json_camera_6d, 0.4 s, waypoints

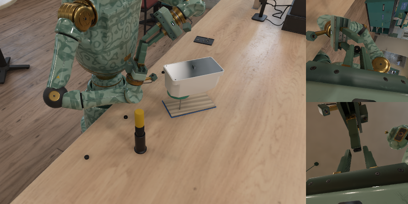R -36 -211 958, 24 -86 -45, -27 -51 82, 31. L -20 -226 955, -79 61 10, -55 -62 -56, 16. Base. Camera 786, 1 -75 -66
{"right": {"position": [-0.036, -0.211, 0.958], "rotation": [0.932, 0.079, 0.354, -0.268, -0.508, 0.818], "gripper": 0.031}, "left": {"position": [-0.020, -0.226, 0.955], "rotation": [0.278, 0.499, -0.821, -0.552, -0.616, -0.562], "gripper": 0.016}, "base": [0.000, 0.000, 0.000]}

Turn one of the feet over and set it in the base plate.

{"right": {"position": [-0.057, -0.194, 0.976], "rotation": [0.942, 0.081, 0.326, -0.268, -0.406, 0.874], "gripper": 0.028}, "left": {"position": [-0.005, -0.231, 0.959], "rotation": [0.283, 0.506, -0.815, -0.573, -0.592, -0.567], "gripper": 0.000}, "base": [0.000, 0.000, 0.000]}
